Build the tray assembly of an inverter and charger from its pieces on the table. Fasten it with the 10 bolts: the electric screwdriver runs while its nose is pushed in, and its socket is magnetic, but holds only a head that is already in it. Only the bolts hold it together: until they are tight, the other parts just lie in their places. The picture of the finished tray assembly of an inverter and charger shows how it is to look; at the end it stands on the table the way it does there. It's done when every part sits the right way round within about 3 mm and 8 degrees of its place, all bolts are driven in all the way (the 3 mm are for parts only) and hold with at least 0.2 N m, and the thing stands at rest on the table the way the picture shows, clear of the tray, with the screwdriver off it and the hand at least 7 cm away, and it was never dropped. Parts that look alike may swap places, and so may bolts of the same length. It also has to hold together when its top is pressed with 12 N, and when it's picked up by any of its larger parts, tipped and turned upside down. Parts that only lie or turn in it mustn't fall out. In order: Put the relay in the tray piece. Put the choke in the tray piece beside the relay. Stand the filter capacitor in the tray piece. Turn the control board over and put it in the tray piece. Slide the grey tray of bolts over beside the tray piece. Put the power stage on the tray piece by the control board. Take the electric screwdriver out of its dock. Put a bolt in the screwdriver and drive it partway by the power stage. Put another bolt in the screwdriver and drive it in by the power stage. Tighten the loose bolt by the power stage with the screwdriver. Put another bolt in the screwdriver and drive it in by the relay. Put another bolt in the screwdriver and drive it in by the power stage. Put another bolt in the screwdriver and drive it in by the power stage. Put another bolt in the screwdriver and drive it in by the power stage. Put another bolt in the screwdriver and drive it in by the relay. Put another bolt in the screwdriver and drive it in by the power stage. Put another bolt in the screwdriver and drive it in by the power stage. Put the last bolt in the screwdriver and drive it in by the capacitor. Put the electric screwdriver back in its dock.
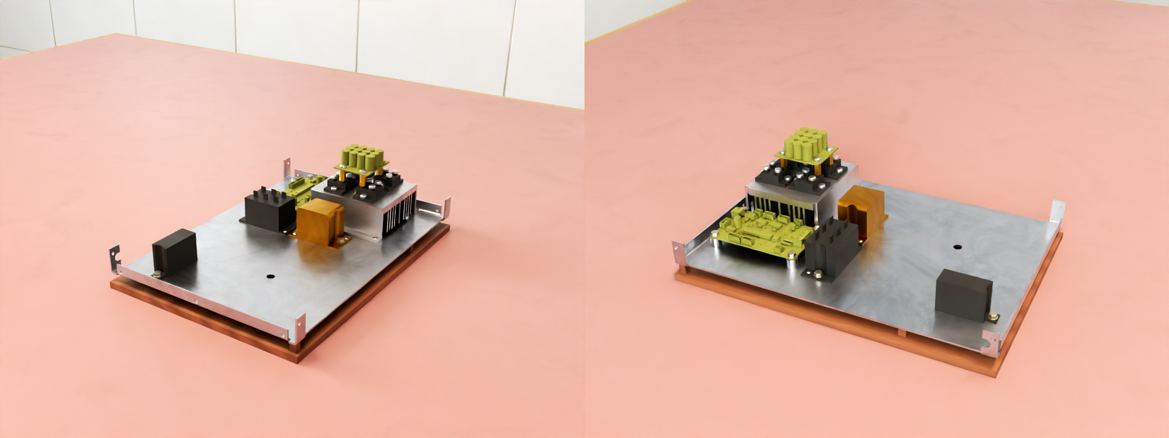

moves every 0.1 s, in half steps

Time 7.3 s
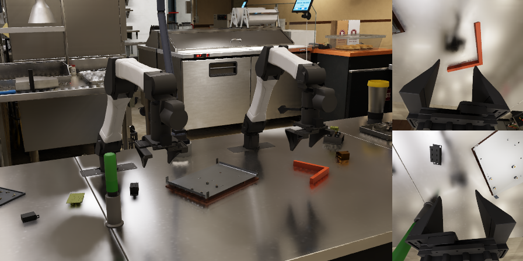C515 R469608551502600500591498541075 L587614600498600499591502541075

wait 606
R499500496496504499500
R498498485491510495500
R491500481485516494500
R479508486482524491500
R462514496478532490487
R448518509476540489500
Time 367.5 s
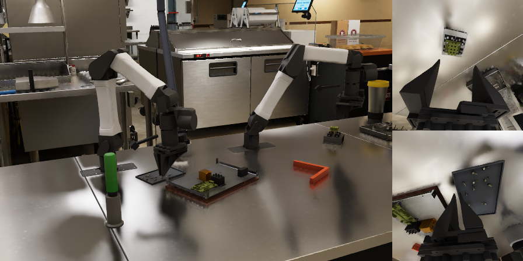C515 R472629591514599496437512577009 L649608693505600508543491590074

R483468495507560496500
R476472489508578494500
R468478487510594494500
R464482488510604494500
R466482489510612494500
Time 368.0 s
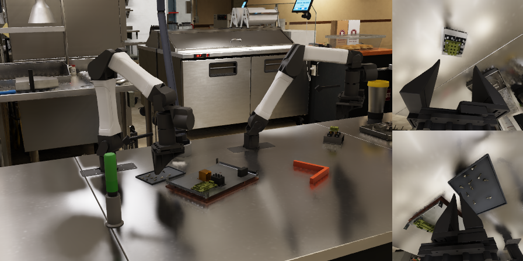C515 R467628589513599494476509597009 L649608693505600508543491590074

R470480490508616494500
R474480491508616494500
R477482492508616494500
R477488494508614494500
R476496496507610496500
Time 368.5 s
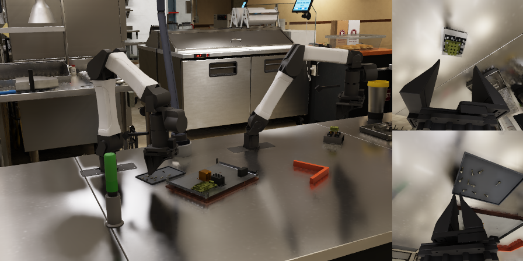C515 R462627587511599493538502592009 L649608693505600508543491590074

R481506493507598498500
R489520489504582499500
R491530489504562501500
R492536492503544503500
R493538496
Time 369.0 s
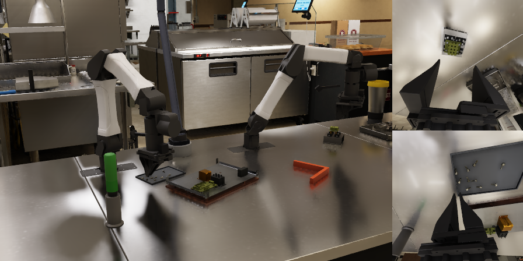C515 R460630585510599492571498570009 L649608693505600508543491590074

R495530496501518504500
R497522495
hold
hold
hold
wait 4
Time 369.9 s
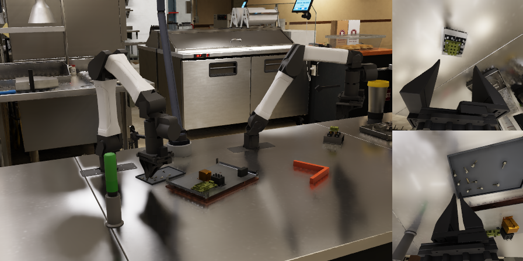C515 R460631585509599493574498567009 L649608693505600508543491590074

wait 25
R495518495
R493522494
R490526497
R488528499500506506500
R488526497
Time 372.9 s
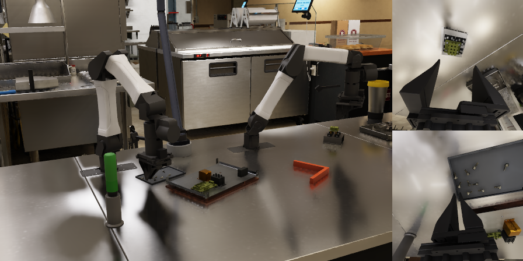C515 R459633586509599493574498567009 L649608693505600508543491590074

hold
hold
hold
R493514494
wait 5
R496514493
R500516492
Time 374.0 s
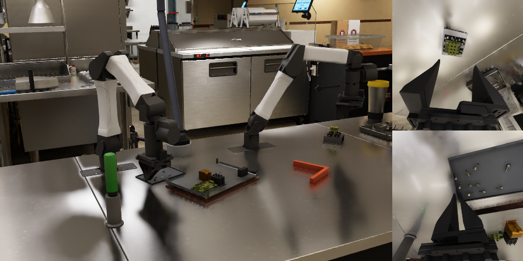C515 R459634586508599494574498567009 L649608693505600508543491590074

R503516490
R505514489
R508512488
R511510484
hold
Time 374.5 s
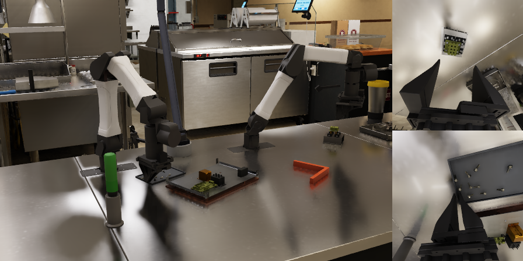C515 R459635586506600495575499566009 L649608693505600508543491590074

R513506483
hold
R513504483494502498491
hold
hold
R513504483
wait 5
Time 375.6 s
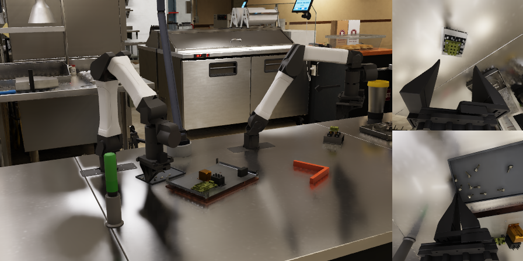C515 R459635586506600495575499567003 L649608693505600508543491590074

hold
hold
hold
hold
hold
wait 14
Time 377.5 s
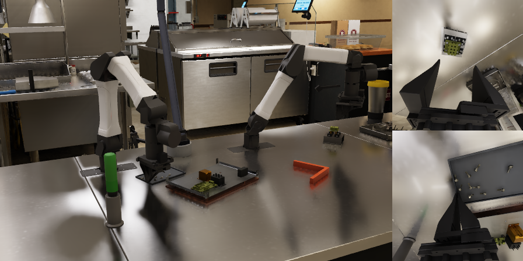C515 R459635586506600495575499567003 L649608693505600508543491590074

hold
hold
R513504483494504498500
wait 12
L496506507
hold
hold
hold
hold
hold
R513502491495504496500
R514500502495504495500
R516500511498504491500
R520502518501506490500
R526502528503508488500
R533502540504510486500
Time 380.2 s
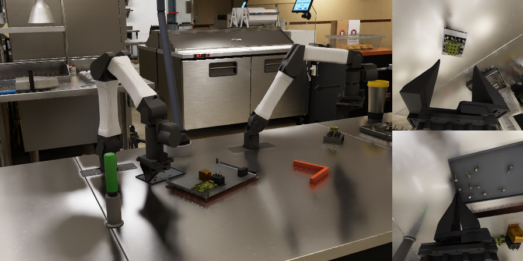C515 R460635586506600494574499567003 L649608693505600508543491590074

R538500550507510483500
R542500557
R548500567514510479500
R552498574
R563498575520510479500
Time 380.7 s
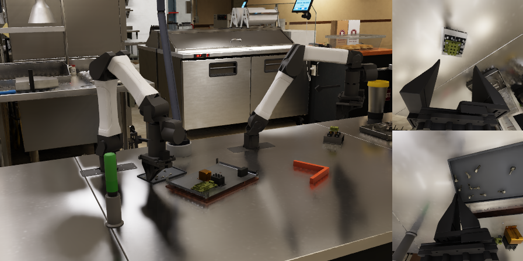C515 R462635589506599489575503567003 L649608693505600508543491590074

R570496569520510479500
R573496566521512477500
R577494569
R581494574523512475500
R583494574
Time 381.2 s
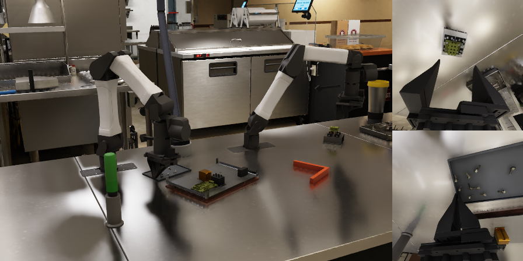C515 R467635595507599489574502567003 L649608693505600508543491590074

R584494573525512476500
R586492571525512476500
R586492571525512476500
R586492573526512474500
R588492574528512474500
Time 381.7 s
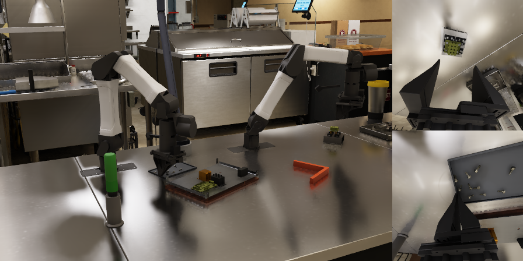C515 R472635602509599491575500566003 L649608693505600508543491590074

R588490574
R590490572528512474500
R592490575
R591488577527512476500
R589488578527512476500
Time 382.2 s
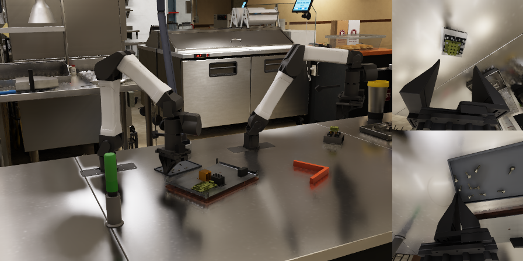C515 R476635607510599492576498565003 L649608693505600508543491590074

R584488579529514479500
R578488579528514481500
R576490579528514483500
R578490579528514483500
R578490577528514483500
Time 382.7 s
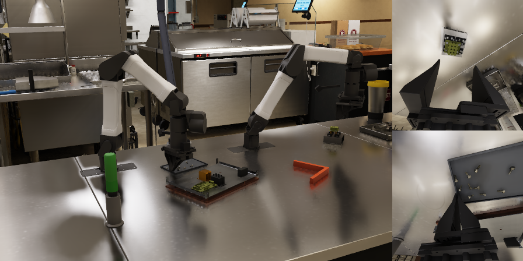C515 R481635614510599494579496562003 L649608693505600508543491590074

R579488575526514482500
R580488573526514482500
R581488574526514482500
R580488572
R579488569524512482500
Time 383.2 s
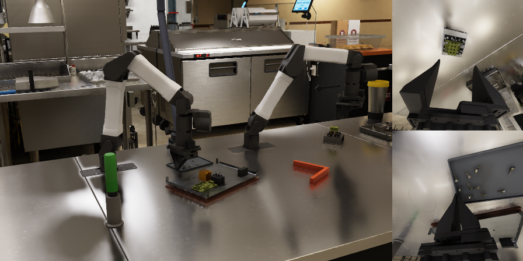C515 R486635619509599495581495558003 L649608693505600508543491590074

R574488564
R571488559
R568488554
R565488551
hold
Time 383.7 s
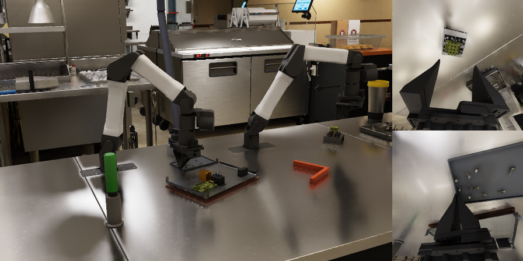C515 R488635621509599495583496556003 L649608693505600508543491590074

hold
hold
hold
hold
hold
hold
hold
hold
hold
hold
hold
hold
hold
hold
hold
R564488548
hold
L496506507
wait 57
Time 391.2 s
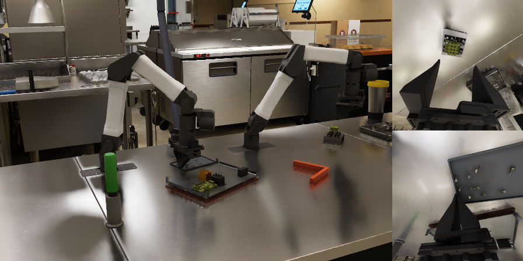C515 R488635622508600495583496556003 L649608693505600508543491590074

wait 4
R575484545522504473500
R590480543522504466500
R598478545523506463500
R603476549525506461500
R608474554528508460500
R614474560528512458500
R621472564528514458500
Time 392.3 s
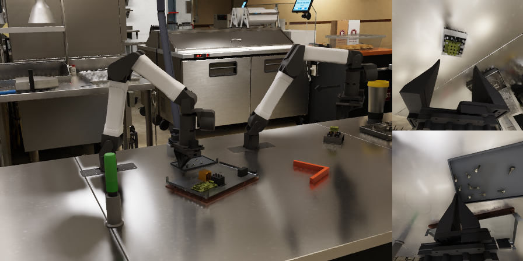C515 R489635622509599495583495555003 L649608693505600508543491590074

R626472570528518458500
R625472573529522460500
R622474577528526464500
R618476569526528466500
R612476560521530468500
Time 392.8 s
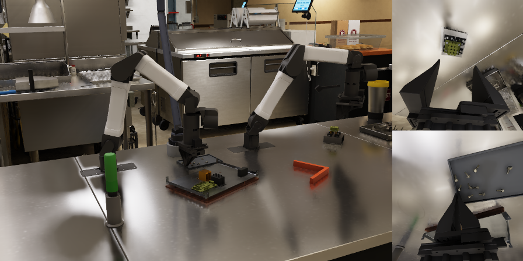C515 R494634627511599498587492549003 L649608693505600508543491590074

R612478553519534470500
R613478549517536469500
R614478547515538469500
R613478543515540469500
R611480541513542468500
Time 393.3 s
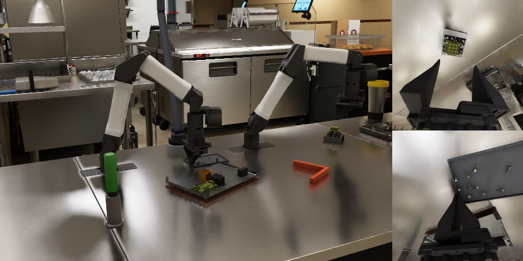C515 R498634631511599499591490539003 L649608693505600508543491590074

R610480538512542470500
R608480536512544470500
R609480534512544470500
R608480531512544470500
R606480529512544470500
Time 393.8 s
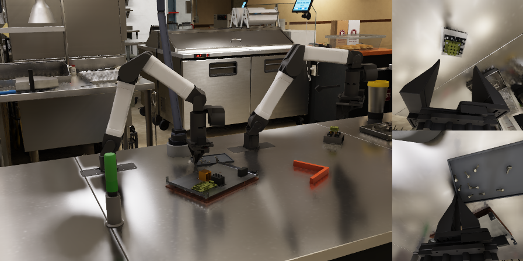C515 R502634635511599499596490526003 L649608693505600508543491590074

R608480529512544470500
R608480531512544470500
R609478532512544470500
R609478532512544470500
R611478532512544470500
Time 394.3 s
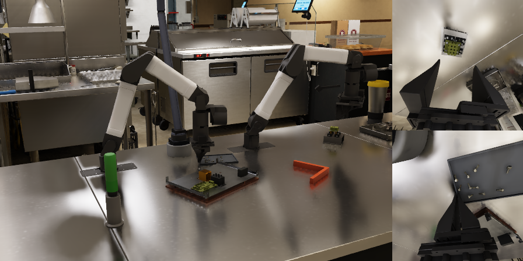C515 R505633639511599499599489512003 L649608693505600508543491590074

R612478530512544470500
R612478530512542470500
R612478530512542470500
R610478530510538470500
R610478530510534470500
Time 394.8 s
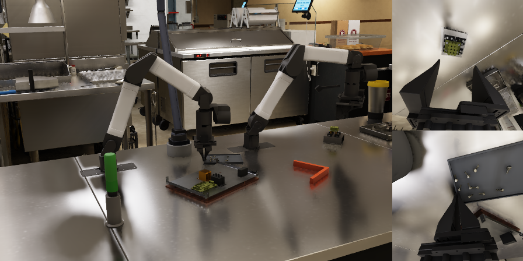C515 R510633642511599500599489498003 L649608693505600508543491590074

R607478527510530470500
R603480526
R598480522508522471500
R592480521
hold
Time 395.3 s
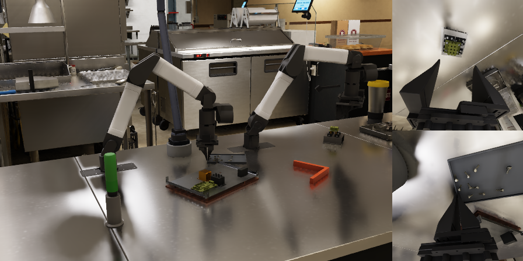C515 R513633644511599500599489491003 L649608693505600508543491590074

hold
hold
hold
hold
hold
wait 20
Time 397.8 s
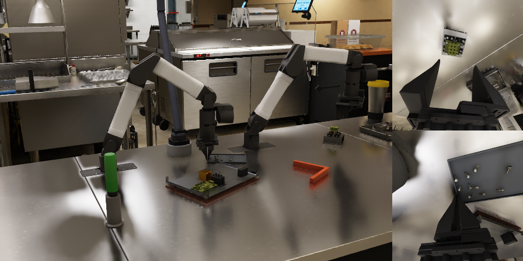C515 R513633644510599499599490491003 L649608693505600508543491590074

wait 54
R595476517509514465500
R601472517510514461500
R601472517510516463500
R597474518511518466500
R601474519511522468500
R609474519511524468500
R621474514511528468500
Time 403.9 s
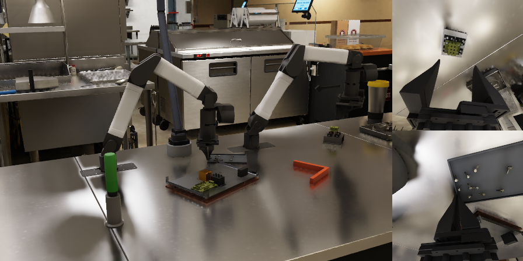C515 R514633644509600499599491489003 L649608693505600508543491590074

R629476504511532468500
R639476498509532465500
R648476497508532463500
R654478490507532460500
R660478483505532458500
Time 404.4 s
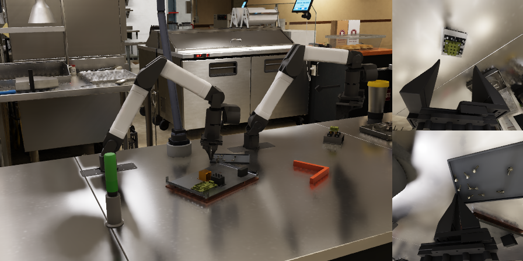C515 R517634644503600499599497484003 L649608693505600508543491590074

R662480478504530455500
R653482469501526459500
R635486462497522464500
R621490458
R613492452495518474500
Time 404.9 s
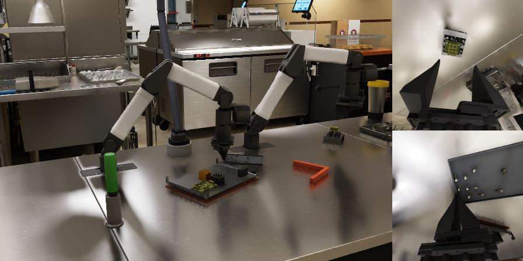C515 R530633642510600500597490478003 L649608693505600508543491590074

R602496447492518477500
R597498439491518481500
R589500431491518481500
R583502425488518482500
R576504419488518484500
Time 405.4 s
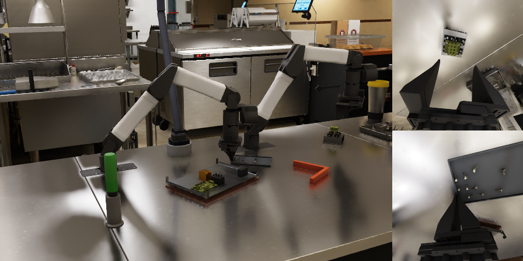C515 R536633638510599499596490475003 L649608693505600508543491590074

R571506414487518486500
R570506411487518488500
R566506410487520488500
R562506409
R556508408486520490500
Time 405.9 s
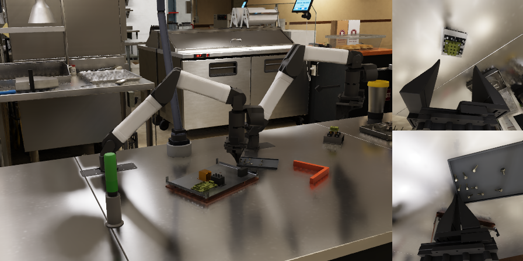C515 R541633632511599499596489472003 L649608693505600508543491590074

R554508407486520490500
R554510407486522490500
R555510405486522490500
R552508406486522490500
R550508406
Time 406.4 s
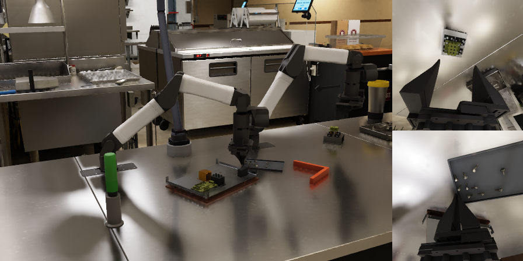C515 R545633626511599498595489469003 L649608693505600508543491590074

R547508411486520490500
R543506416487520488500
R542506422
R538506429486518490500
hold
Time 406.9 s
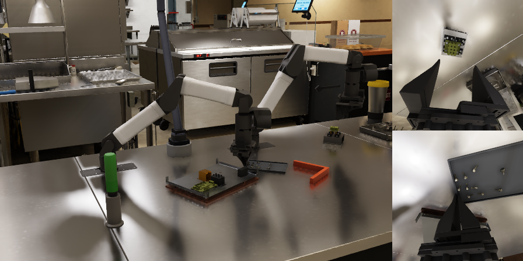C515 R546633623511599498594489468003 L649608693505600508543491590074

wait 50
R535506439487516488500
R527502453490512491500
R519500470493508494500
R510498486497504497500
R503496497501500498500
R501496498
R501496496500502500514
R500496494498502499507
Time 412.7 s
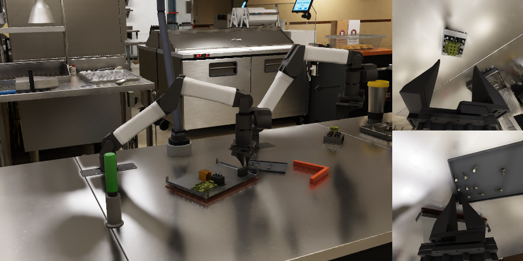C515 R547633624511599499594489468017 L649609693505600508543491590074

hold
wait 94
L495504505
R500490494500502500500 L484492504501502502500
R497482495 L470480504499502502500
R497476495502502501500 L451476499497502503500
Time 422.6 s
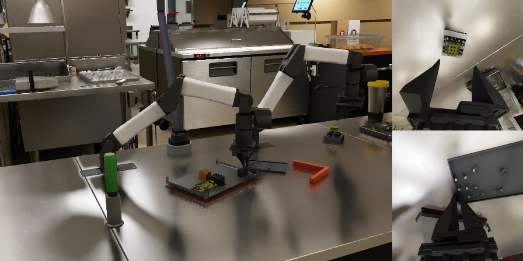C515 R547632624511599499594490468009 L648609693504600508543491590074

R495472496503502503500 L431476494494502507500
R494478498503504505500 L430494491492502514500
R492490498504504509500 L440522492492502523500
R488498497504500509500 L474548495491502525500
R487496494504494509505 L511566499491502525500
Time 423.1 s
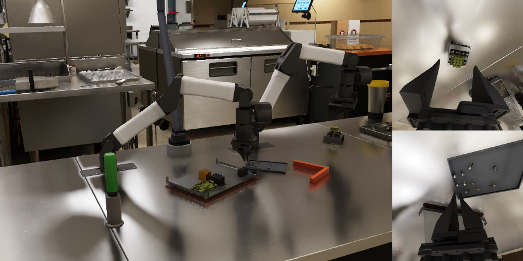C515 R547627624512599499594488468011 L640610692496600506543496590074

R492468483502490501500 L535578501492502523500
R497434466499486489500 L545586502492502523500
R496424439496482482500 L534572503491502516500
R489424410495482480506 L518554503492500514500
R481414385492480475500 L506534502
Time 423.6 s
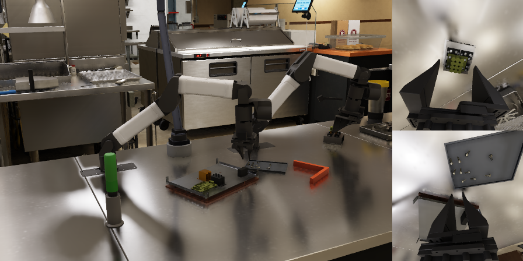C515 R546622615515599498595485474020 L646623693485599504543503590074

R475408371489480472505 L502522501
R472412366487478472500
R467418369485476473504 L501512498495502505500
R457424374482474474500
R447426376479474478505
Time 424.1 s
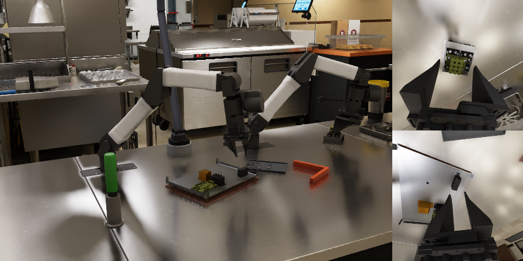C515 R538611589524597492595475481034 L646624693484599504543503590074

R437426379477474479500
R436424379475476479505
R431426382472476480500
R426430383470476481505
R419432387467476485500
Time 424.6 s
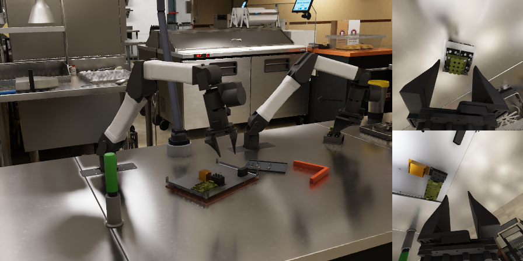C515 R524602566531593482594467492044 L646624693484599504543503590074

R413434391466476487505
R406436396464476488500
R401440400463476490504
R393442405462478494500
R390442408460478495500
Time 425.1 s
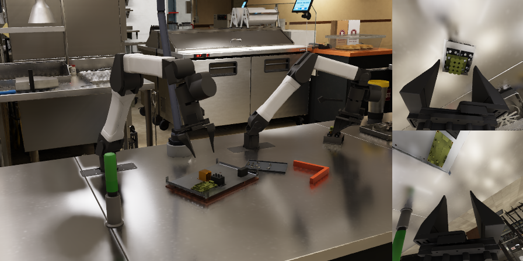C515 R504595546533589468594466504053 L646624693484599504543503590074

R386442415459478499500
R380442422458478503503
R375442427457480505500
R372444430456480509500
R366446435456482511500
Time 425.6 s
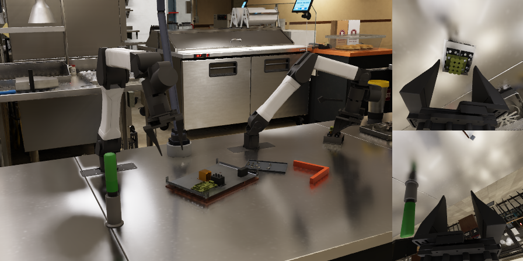C515 R479588532531583453595473515056 L646624693484599504543503590074

R363446440457482515500
R362446450455484519500
R364446461457484521500
R368450474461488522500
R374454484463492521500
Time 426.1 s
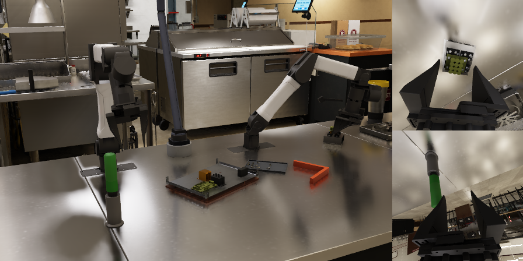C515 R452582524523575439597488522056 L646624693484599504543503590074

R393462490470494519500
R415472493475496516500
R445478495
R468484495
hold
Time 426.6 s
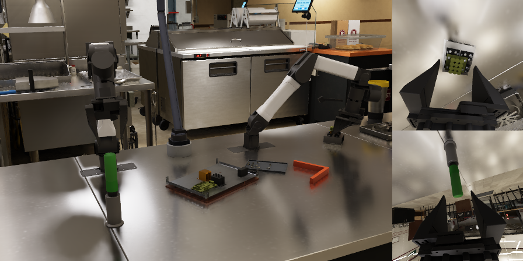C515 R439579524517572432598498522056 L646624693484599504543503590074

R493488496489496501500
hold
R498488499
hold
hold
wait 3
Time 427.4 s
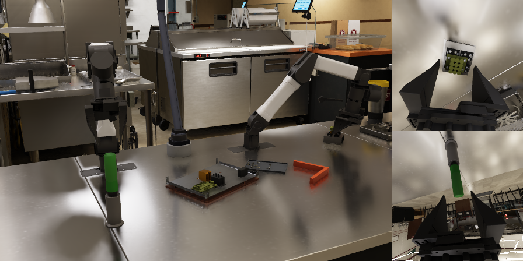C515 R438579524517571432597499522056 L646624693484599504543503590074

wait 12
L502510499495502503500
L508510500497502497500
L514510502498502491500
L515512506499502487500
L514516510502502486500
L505522514
L502520517503504488500
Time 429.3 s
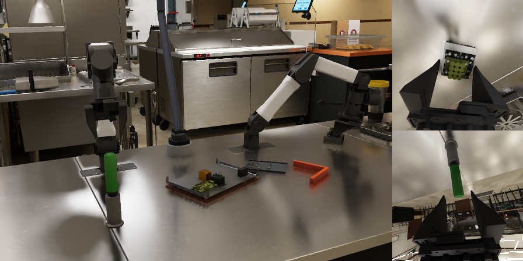C515 R438579524517571432597499522056 L646629693485599504543503590074

L501514519503504490500
L504508518505504491500
L506500516
hold
L507490514505502491500
